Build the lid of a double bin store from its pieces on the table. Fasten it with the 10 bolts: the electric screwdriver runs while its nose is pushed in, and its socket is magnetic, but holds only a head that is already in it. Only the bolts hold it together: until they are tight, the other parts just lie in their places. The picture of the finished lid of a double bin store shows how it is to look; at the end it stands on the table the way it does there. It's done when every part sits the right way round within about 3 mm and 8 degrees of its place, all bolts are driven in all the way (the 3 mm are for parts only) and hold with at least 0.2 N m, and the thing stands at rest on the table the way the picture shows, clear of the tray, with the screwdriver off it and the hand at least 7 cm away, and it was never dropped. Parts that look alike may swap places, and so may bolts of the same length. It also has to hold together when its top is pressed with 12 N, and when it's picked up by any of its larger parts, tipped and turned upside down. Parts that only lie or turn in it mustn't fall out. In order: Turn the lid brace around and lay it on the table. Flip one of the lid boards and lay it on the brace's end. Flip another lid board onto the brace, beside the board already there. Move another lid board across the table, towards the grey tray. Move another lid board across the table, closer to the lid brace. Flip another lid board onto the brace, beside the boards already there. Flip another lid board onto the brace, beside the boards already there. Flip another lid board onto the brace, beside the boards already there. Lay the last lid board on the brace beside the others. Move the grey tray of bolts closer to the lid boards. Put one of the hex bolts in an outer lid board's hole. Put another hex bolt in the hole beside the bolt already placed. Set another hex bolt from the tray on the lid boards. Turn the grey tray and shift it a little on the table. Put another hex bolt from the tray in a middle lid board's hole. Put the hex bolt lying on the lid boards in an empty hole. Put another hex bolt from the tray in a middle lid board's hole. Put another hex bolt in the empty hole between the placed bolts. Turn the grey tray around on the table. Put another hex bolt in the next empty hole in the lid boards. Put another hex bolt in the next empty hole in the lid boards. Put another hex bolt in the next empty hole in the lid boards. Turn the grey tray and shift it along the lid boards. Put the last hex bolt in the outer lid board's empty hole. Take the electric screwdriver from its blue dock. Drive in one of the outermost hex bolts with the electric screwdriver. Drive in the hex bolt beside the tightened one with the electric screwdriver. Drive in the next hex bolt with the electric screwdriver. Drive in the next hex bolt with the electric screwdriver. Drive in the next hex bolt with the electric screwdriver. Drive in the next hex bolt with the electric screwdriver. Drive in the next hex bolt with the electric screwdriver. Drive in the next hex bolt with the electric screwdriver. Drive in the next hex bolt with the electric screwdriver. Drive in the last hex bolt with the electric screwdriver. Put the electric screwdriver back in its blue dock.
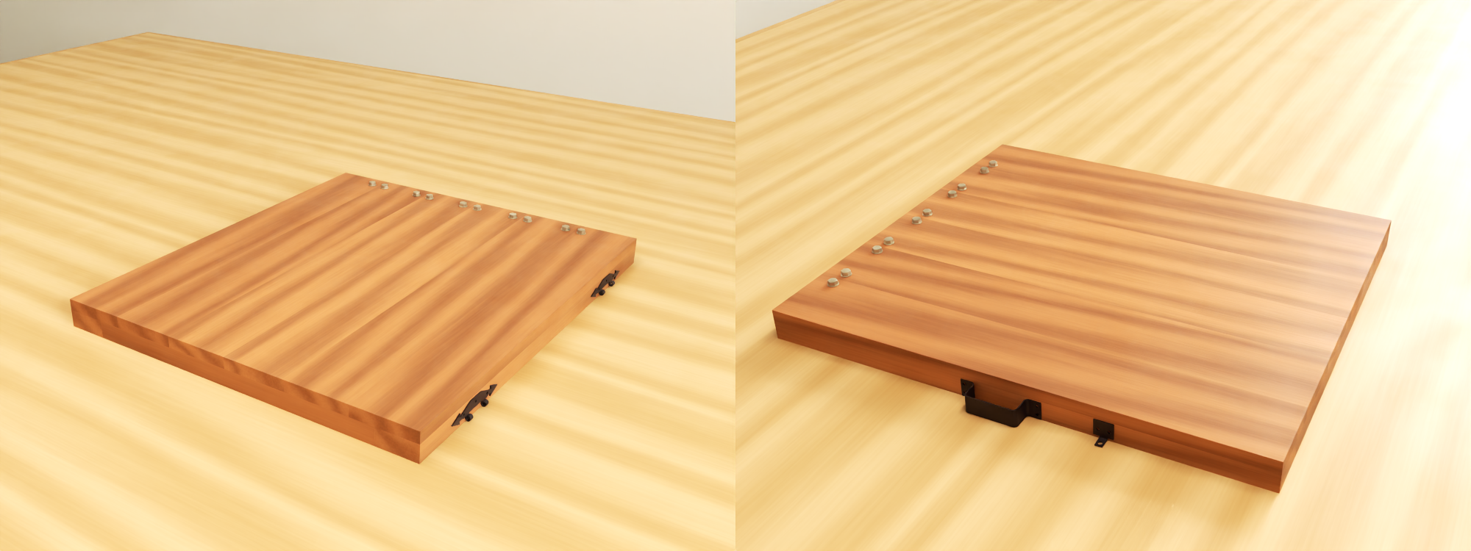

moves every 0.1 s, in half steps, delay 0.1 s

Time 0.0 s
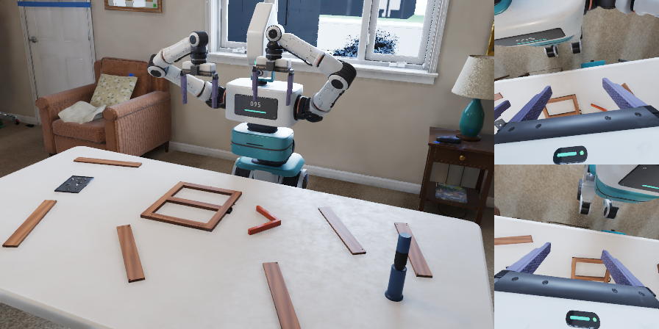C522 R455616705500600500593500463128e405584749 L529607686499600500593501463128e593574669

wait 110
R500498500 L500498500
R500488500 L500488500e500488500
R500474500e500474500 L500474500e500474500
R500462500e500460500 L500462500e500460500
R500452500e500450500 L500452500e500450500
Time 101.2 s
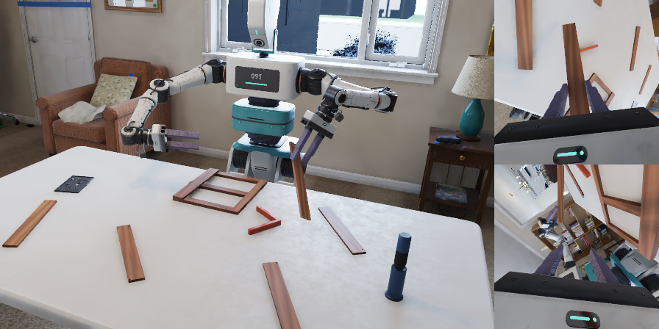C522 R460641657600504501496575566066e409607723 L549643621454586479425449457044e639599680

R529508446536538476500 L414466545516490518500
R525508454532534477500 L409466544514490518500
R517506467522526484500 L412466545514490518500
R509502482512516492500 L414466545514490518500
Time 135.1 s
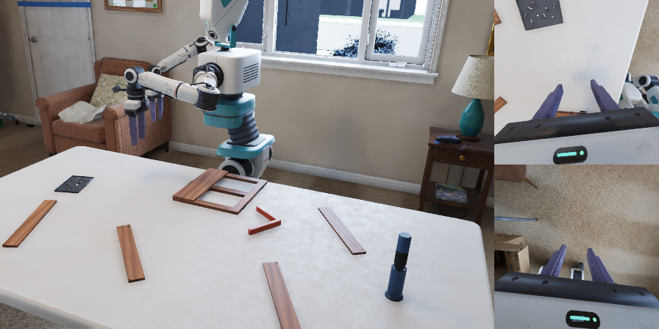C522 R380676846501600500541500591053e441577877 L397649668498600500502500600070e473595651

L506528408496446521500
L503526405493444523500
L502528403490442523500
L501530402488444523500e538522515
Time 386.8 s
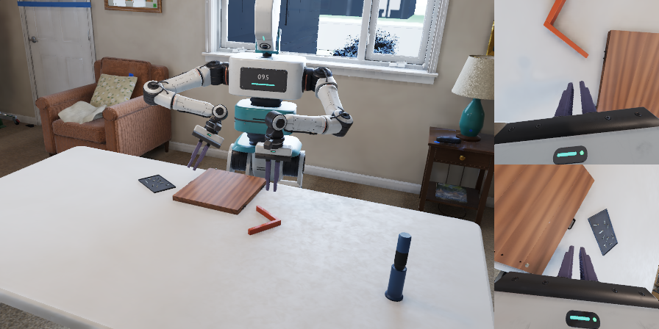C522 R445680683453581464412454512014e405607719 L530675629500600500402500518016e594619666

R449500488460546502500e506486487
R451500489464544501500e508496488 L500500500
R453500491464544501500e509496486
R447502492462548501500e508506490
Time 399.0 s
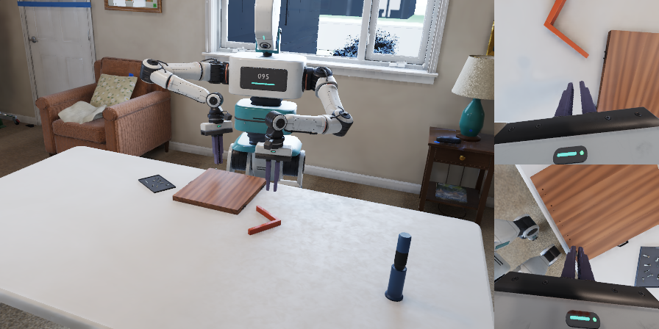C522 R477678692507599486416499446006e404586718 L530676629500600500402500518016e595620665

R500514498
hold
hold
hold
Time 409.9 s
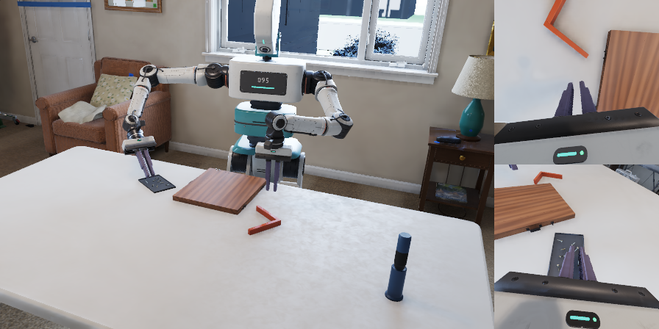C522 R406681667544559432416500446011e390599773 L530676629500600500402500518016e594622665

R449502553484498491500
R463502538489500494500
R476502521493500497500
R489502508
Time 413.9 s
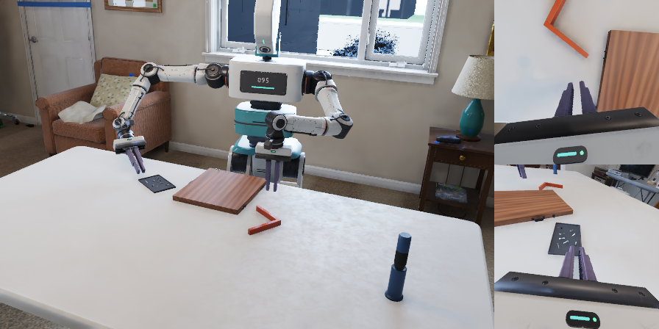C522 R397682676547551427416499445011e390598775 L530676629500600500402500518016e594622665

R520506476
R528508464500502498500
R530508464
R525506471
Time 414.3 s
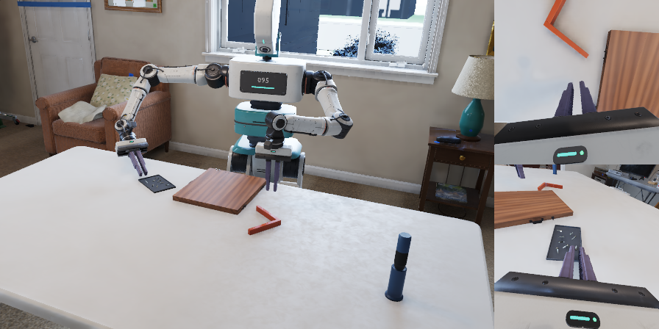C522 R402683670547550427416500446011e390601772 L530676629500600500402500518016e594622665

R515504481
R505504493
R502508500
R502514500
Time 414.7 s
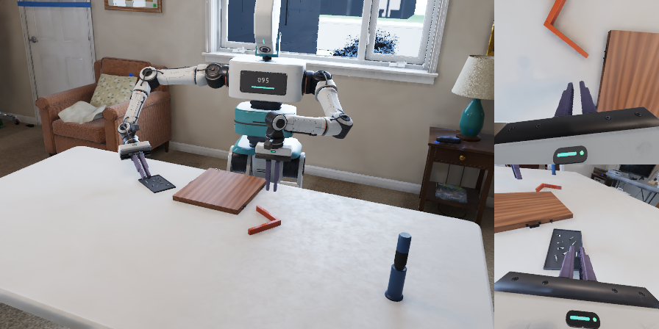C522 R405684667547550427416500446011e390603771 L530676629500600500402500518016e594622665

R502516500
R500512500
R500506500
hold
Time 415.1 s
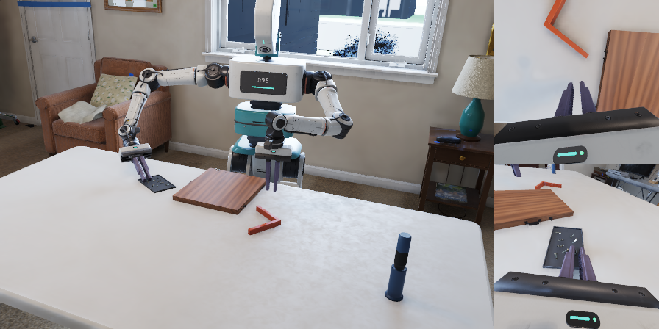C522 R405687666547550427416500446011e390604770 L530676629500600500402500518016e594622665

hold
R500506502
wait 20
R500504500
R502502500
hold
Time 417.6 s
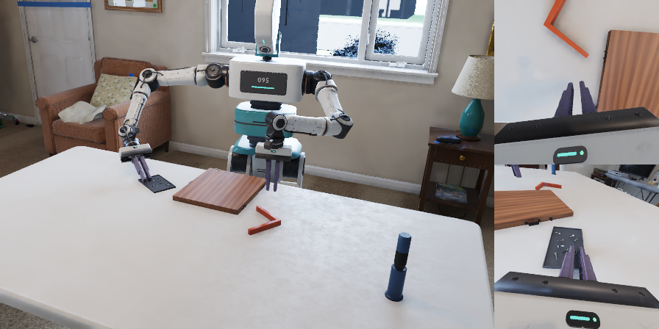C522 R405687666547549427416500446011e390604770 L530676629500600500402500518016e594622665

R502502498
R504502497
R504502497
R502504498
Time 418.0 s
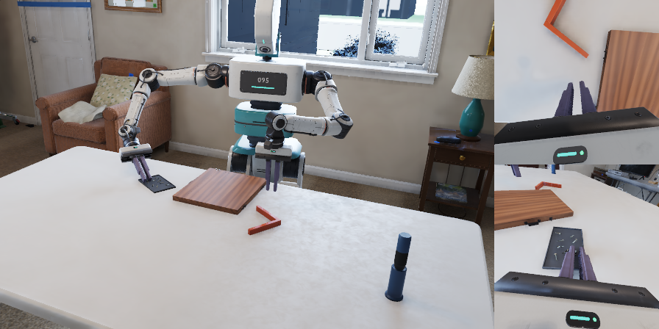C522 R405687666547550427416500446011e390604770 L530676629500600500402500518016e594622665

R499504496
hold
hold
hold
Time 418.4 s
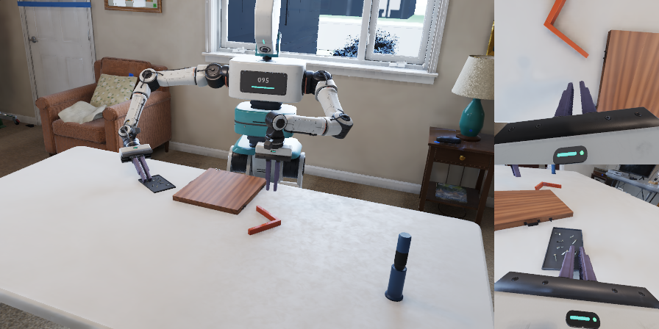C522 R405687665547550427416500446011e390605769 L530676629500600500402500518016e594622665

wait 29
R500504502500500502489
hold
R500504500502500500500
hold
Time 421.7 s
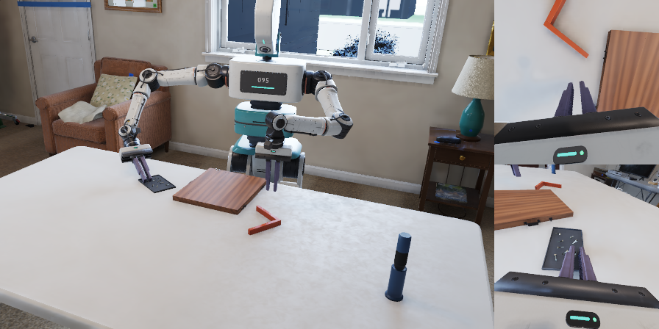C522 R406687665547550427416499446009e390604769 L530676629500600500402500518016e594622665

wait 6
R500502500
R500492500
R504478497
R511460484500500502500
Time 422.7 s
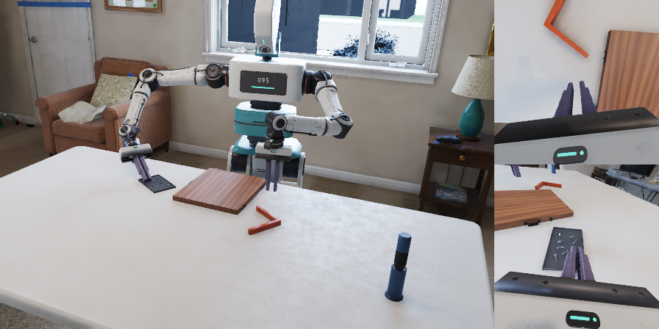C522 R406686666547550427416500446006e390604770 L530676629500600500402500518016e594622665

R520454468503500504500
R533462449505500503500
R542468435507500503500
R549470427507500503500
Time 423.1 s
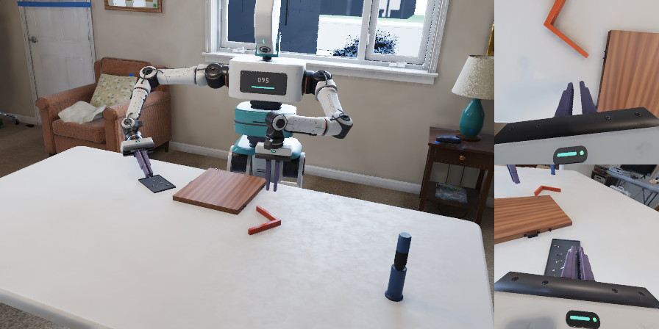C522 R410678659546553428416499446006e390602770 L530676629500600500402500518016e594622665

R553470425507500505500e499504445
R556472422507500505500
R559472425509500506500
R564480443512502508500
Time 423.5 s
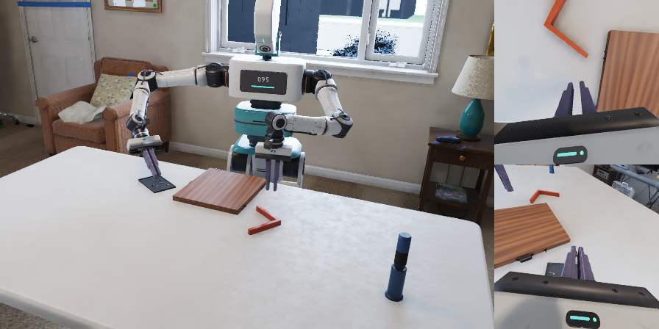C522 R422671642545558432416500445006e390604758 L530675629500600500402500518016e594621665

R572484463512502508500
R583494488516500509500e508468446
R589504505519500513500
R588506511519502513500
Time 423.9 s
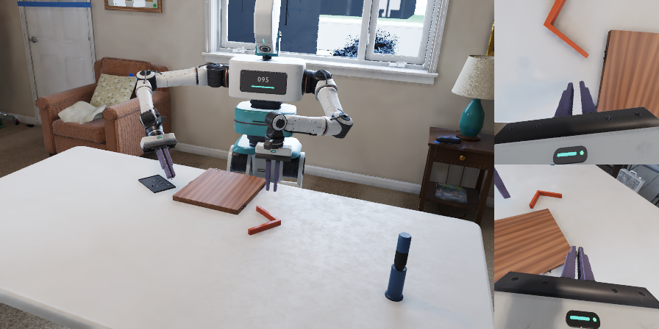C522 R438668633540567438416500445006e392600744 L530676629500600500402500518016e594621665

R589506515518502511500
R586508522520500510500
R580508535521500512500
R568510556521500512500
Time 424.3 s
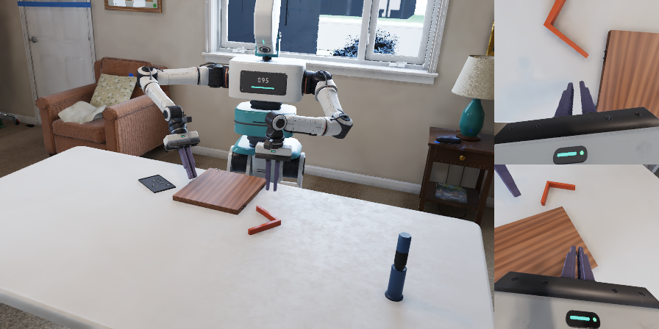C522 R458669637533579448416500446006e396594732 L530676629500600500402500518016e594622665

R555512575521500512500
R546510591521500512500e509484484
R540510598521500512500
R537512597521500512500
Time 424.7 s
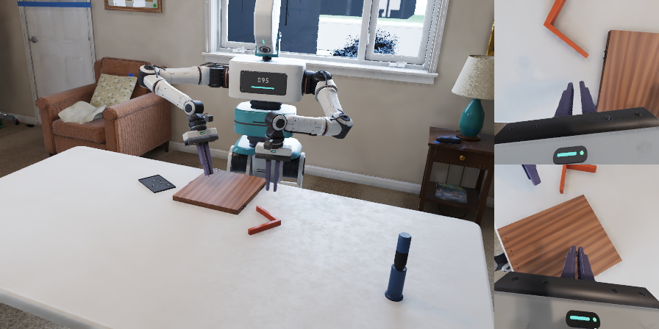C522 R472672655524590462416499446006e399591725 L530676629500600500402500518016e594622665

R537514597521500512500e519486470
R538514599521500512500 Le500500500
R535516597521500512500e529492460
R531516586520500510500
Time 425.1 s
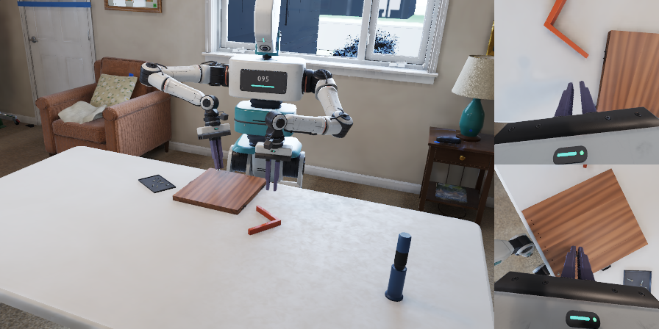C522 R479674674516595474416499446006e402589720 L530676629500600500402500518016e594621665

R525514566516498509500
R517522546511498506500
R511524524
R506522509
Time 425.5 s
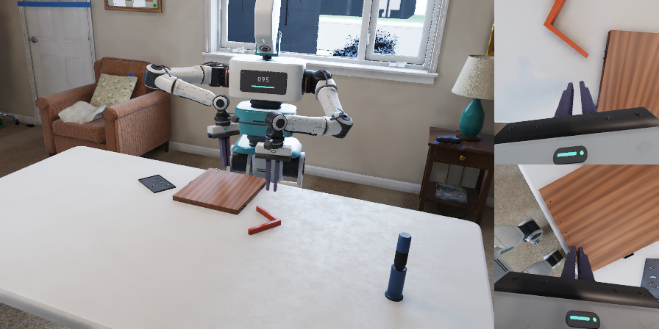C522 R485678689509599485416499446006e408589712 L530676629500600500402500518016e594621665

R502516502
hold
R500502500
hold
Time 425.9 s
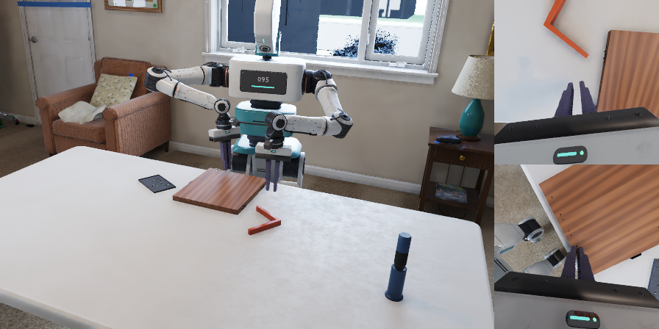C522 R485682690509599486416500445006e409592711 L530676629500600500402500518016e594621665

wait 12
R500502500
R500506498
R502506498500502500500
R502506498
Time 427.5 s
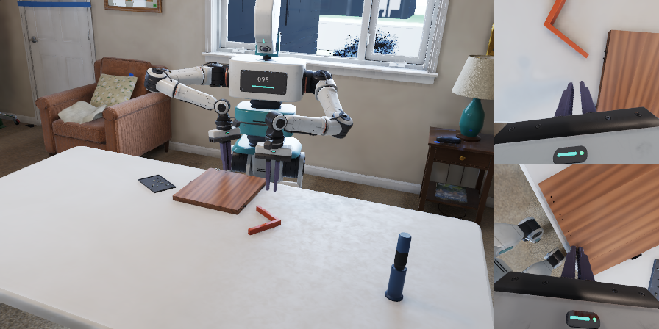C522 R485682690509599486416500446006e409592711 L530676629500600500402500518016e594621665

R500506498
R500508500
R498508500
hold
R496508503
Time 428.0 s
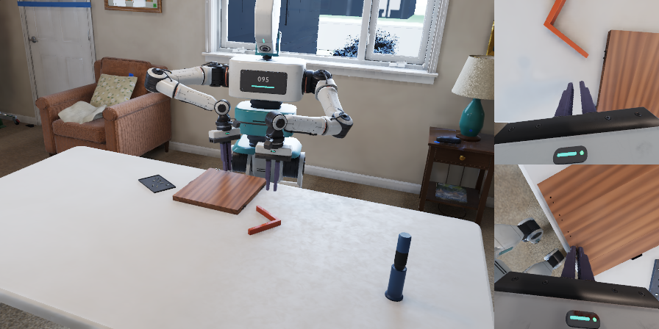C522 R486683690509599486416500446006e409593711 L530676629500600500402500518016e594621665

R497506505502500502500
R497508505505500505500
R497508505509500506500
R496510503516500509500
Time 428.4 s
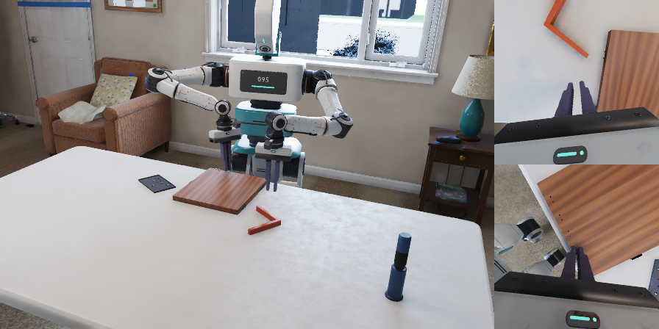C522 R486683690507599487416499446006e409593710 L530676629500600500402500518016e594621665

R498510502521500514500
R498510500524500518500
R498508500526500517500
R500508500525500515500
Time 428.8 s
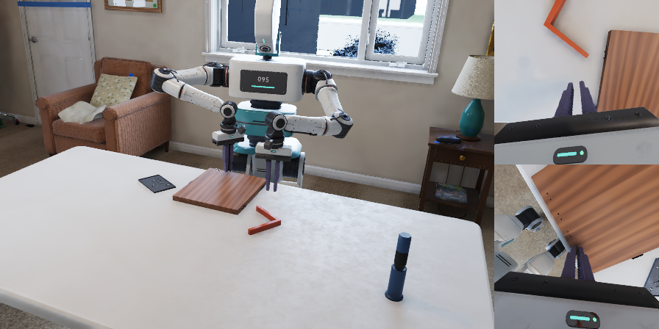C522 R486683690497600504416500446006e417591703 L530676629500600500402500518016e594621665

R500506498521500514500
R500506498519500515500
R502506498519500513500
R502504498512500508500
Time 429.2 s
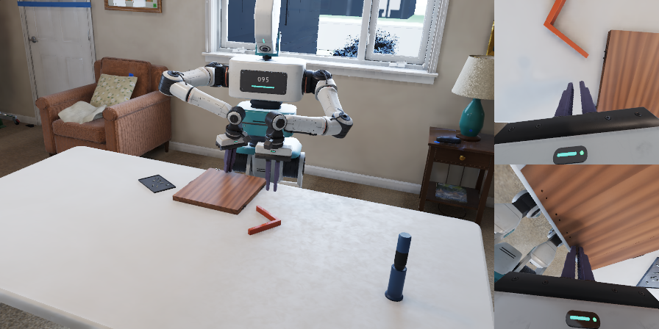C522 R486684689484596524416500446006e429593695 L530676629500600500402500518016e594621665

hold
R500504498500500500500
R500506498
hold
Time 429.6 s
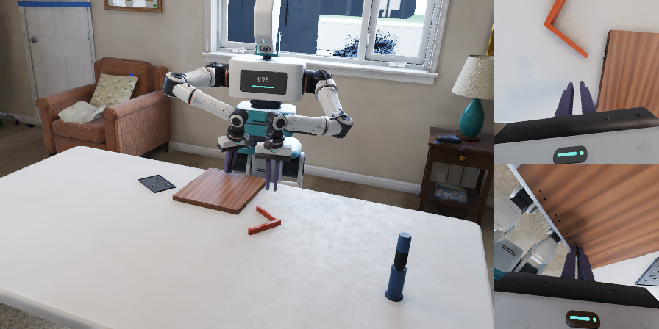C522 R486684689483595526416500446006e430593694 L530675629500600500402500518016e594621665

hold
hold
hold
Re476606521
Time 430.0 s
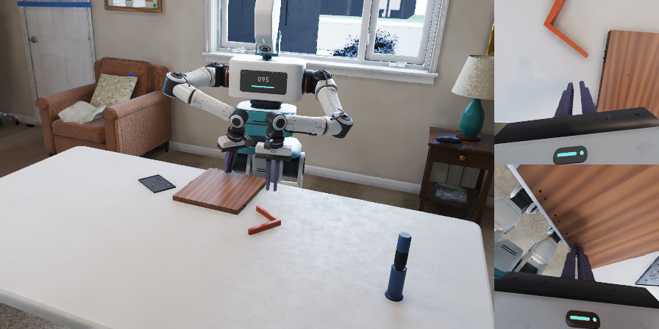C522 R486684689483595526416500446006e430593694 L530676629500600500402500518016e594621665

hold
hold
hold
hold
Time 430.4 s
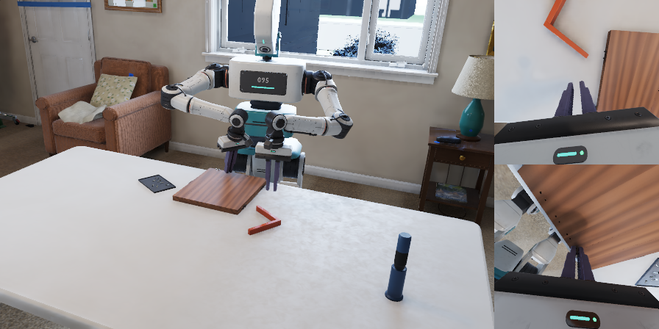C522 R486684689484595525416500446006e427606696 L530675629500600500402500518016e594622665

hold
hold
hold
hold
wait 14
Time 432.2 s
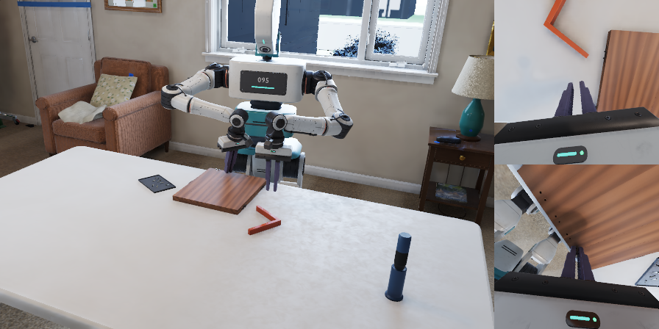C522 R486684689484595526416500446006e427606696 L530676629500600500402500518016e594622665

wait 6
R498506500500500500514
R498506500500500500505
hold
hold
hold
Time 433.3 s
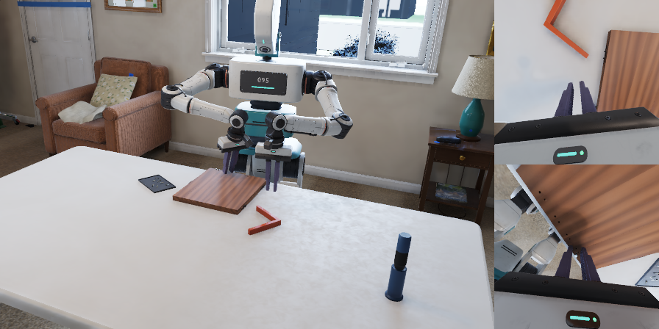C522 R486684689484595526416500446020e427607696 L530676629500600500402500518016e594622665

hold
hold
hold
R500498500
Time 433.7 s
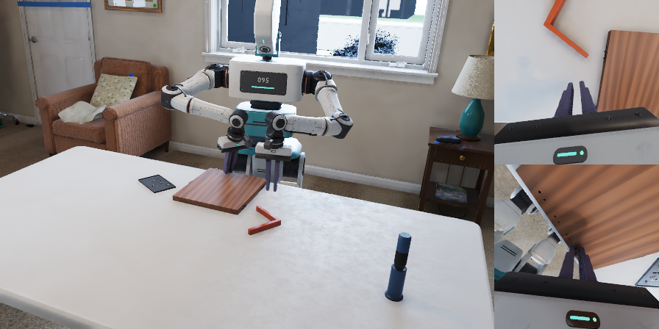C522 R486684689483595525416500446011e427607697 L530676629500600500402500518016e594622665

R500492500
R498482498
R491472498
R478468494498498498540
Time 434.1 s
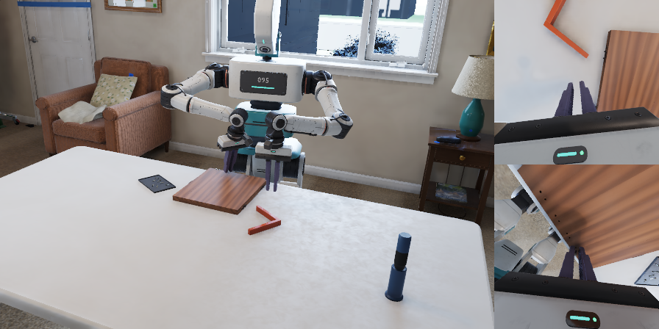C522 R486682689483595525416500446011e427606697 L530676629500600500402500518016e594622665

R455476486495498497540
R435488478493498495540
R422498476493496495540
R416504476491496496540
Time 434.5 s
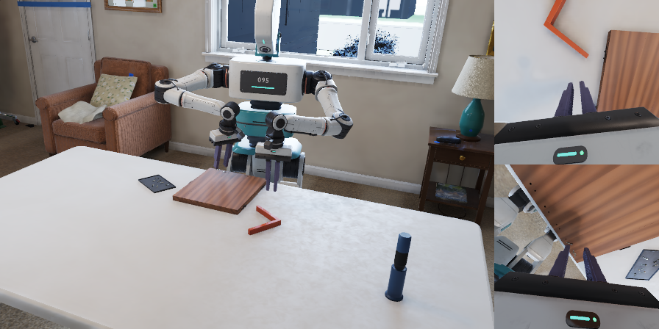C522 R477677686486597522416500445045e418602702 L530676629500600500402500518016e594622665

R413504472491496494540
R413504470491496494540
R410504469491498494522
R408502469491498494500
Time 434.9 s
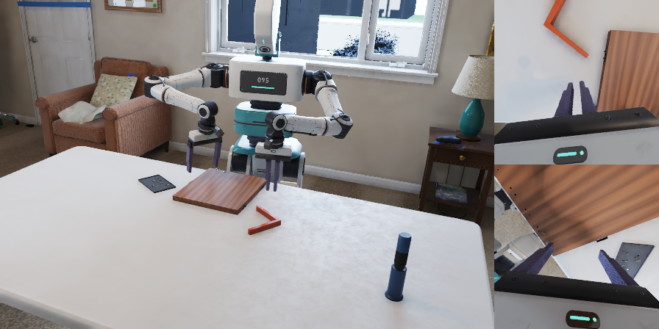C522 R455678679490599514418500442126e403601719 L530676629500600500402500518016e594622665

R410502469491496496500
R413502470491496496500
R413502470491498494500
R411502473491498494500
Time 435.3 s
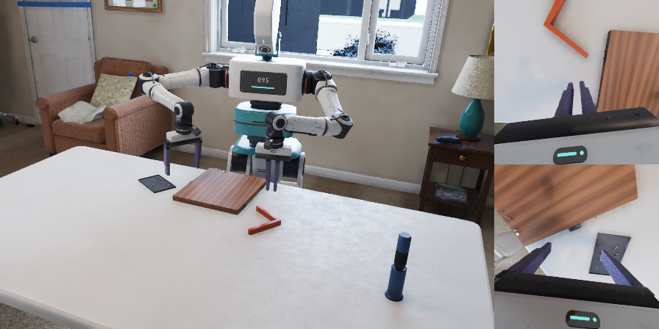C522 R437678673494600508420500440126e397600728 L530676629500600500402500518016e594622665

R411500473491496496500e485492536
R422500475491496496500
R445498480493498497500
R469500486496500499500
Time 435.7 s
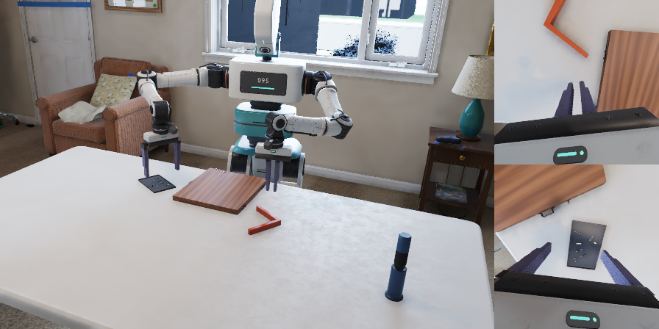C522 R418678667499600501421500438126e394599736 L530676629500600500402500518016e594622665

R486500492
hold
hold
hold
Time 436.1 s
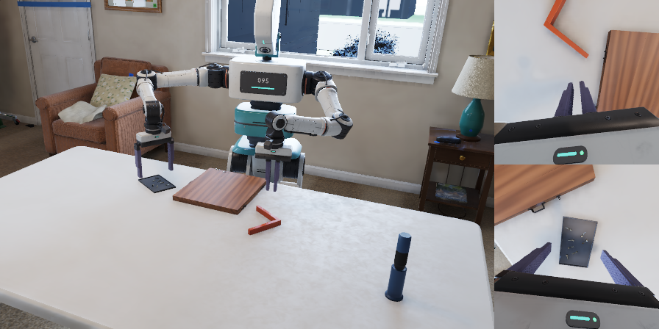C522 R414678665500600499421500438126e394599737 L530676629500600500402500518016e594622665

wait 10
R500502498
R502510498
R502522498
R499534496498498498500
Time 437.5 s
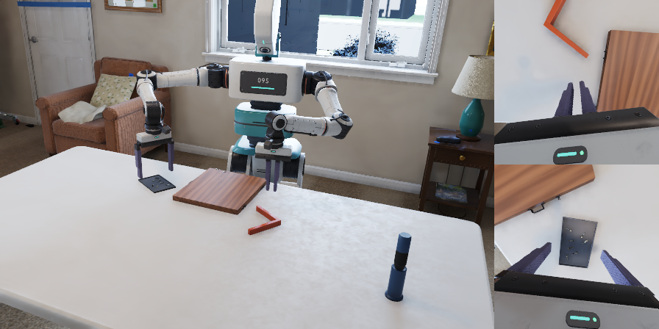C522 R414679665500600499421499438126e394600737 L530676629500600500402500518016e594622665

R499540496
R498538498
R500530498
R502518498
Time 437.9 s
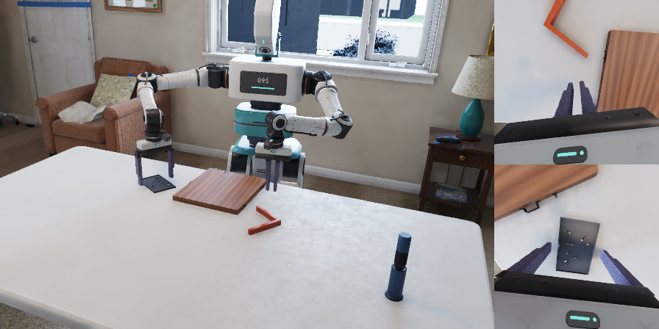C522 R414688664501600499422500438126e394603735 L530676629500600500402500518016e594622665

R502510498
hold
hold
R500500500498502500460
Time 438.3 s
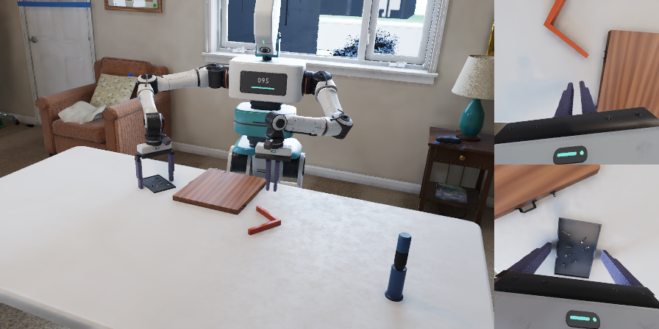C522 R414690664501600499422500438126e395603735 L530676629500600500402500518016e594622665

R500500500498502500460
R502500500500500500460
hold
hold
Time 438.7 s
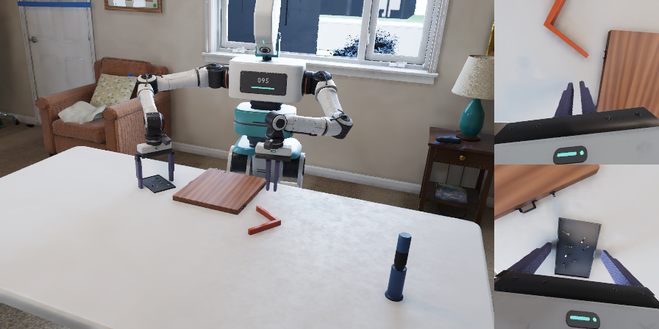C522 R414690664500600498421499438126e395603735 L530676629500600500402500518016e594622665

R500500500500500500478
hold
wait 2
R498496498
R498488498
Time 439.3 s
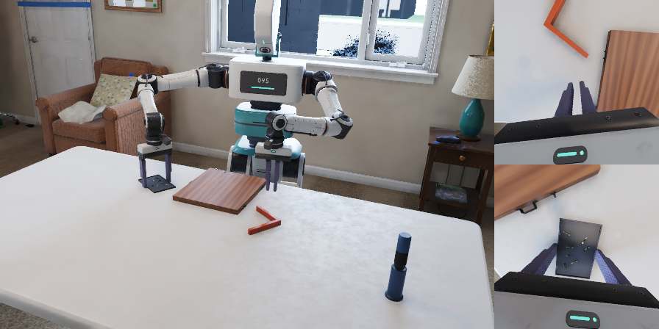C522 R415690664501600498421499438096e395603735 L530676629500600500402500518016e594622665

R498474498
R502456498
R504450499
R502462498
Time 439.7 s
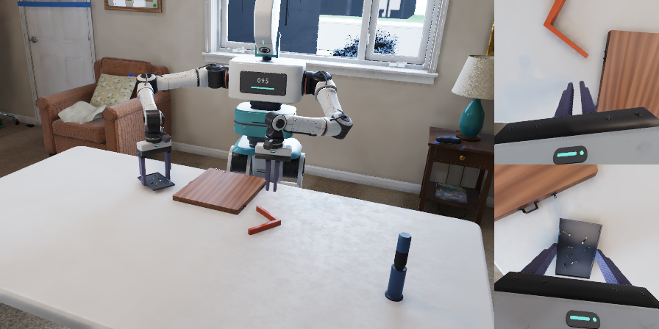C522 R415685664500600498421499438096e394601736 L530676629500600500402500518016e594622665

R500478498
hold
R502492500
hold
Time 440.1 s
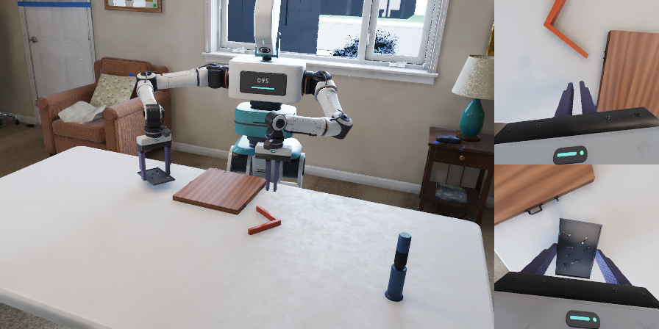C522 R415681664500600498421499438096e394601736 L530676629500600500402500518016e594622665

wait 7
R500494500500502500500
R499494496500510500500
R499494486500524500500
R497494474500540500500
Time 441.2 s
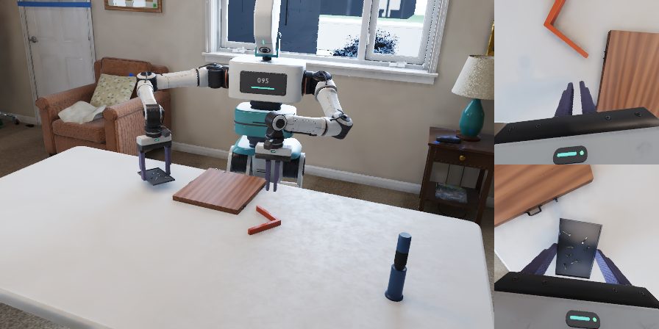C522 R415681663501600498419499441096e394601736 L530676629500600500402500518016e594622665

R495496466500550500500e512496469
R493496463500554500500
R493494463500556500500
R493494463500560500500
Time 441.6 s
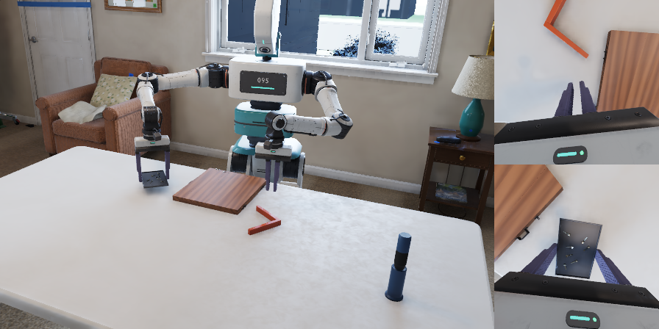C522 R413682656500600499404500473096e397601729 L530676629500600500402500518016e594622665

R493496463500560500500
R493498465500556500500
R494502469500546502500
R495512476498534502500
